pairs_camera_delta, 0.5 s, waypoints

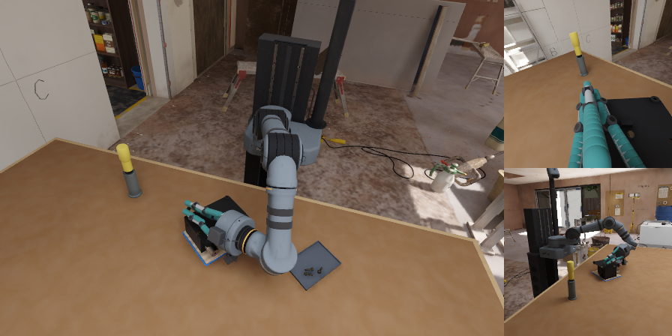R -177 114 761, -79 -28 55, 50 -81 30, 15. Base. Camera 704, 8 -77 -63

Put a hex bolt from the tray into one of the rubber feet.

position x=-1 y=+5 z=+4 rotation rx=-0.1 ry=+0.0 rz=-0.1 grip=-5 | base forward=+0 left=-1 turn_left=+0.0
